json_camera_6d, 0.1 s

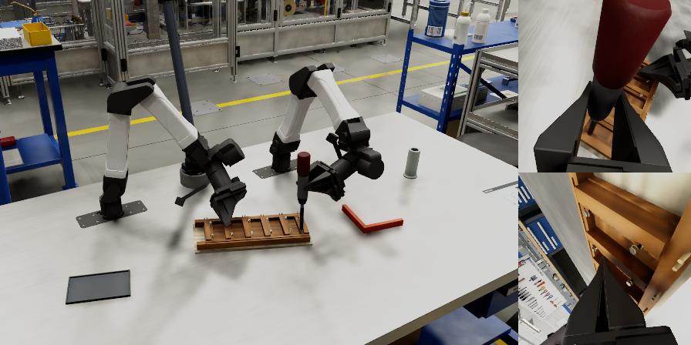R -92 141 1477, 46 83 -30, -22 44 87, 0. L 117 30 1414, -78 57 -26, -54 -40 74, 29. Camera 873, 2 -88 -48
{"right": {"position": [-0.092, 0.141, 1.477], "rotation": [-0.860, 0.332, -0.388, -0.222, 0.440, 0.870], "gripper": 0.000}, "left": {"position": [0.117, 0.030, 1.414], "rotation": [-0.315, -0.721, -0.618, -0.541, -0.398, 0.741], "gripper": 0.029}}

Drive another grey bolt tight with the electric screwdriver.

{"right": {"position": [-0.092, 0.141, 1.477], "rotation": [-0.860, 0.332, -0.388, -0.223, 0.439, 0.870], "gripper": 0.000}, "left": {"position": [0.118, 0.030, 1.414], "rotation": [-0.315, -0.721, -0.618, -0.541, -0.398, 0.741], "gripper": 0.019}}
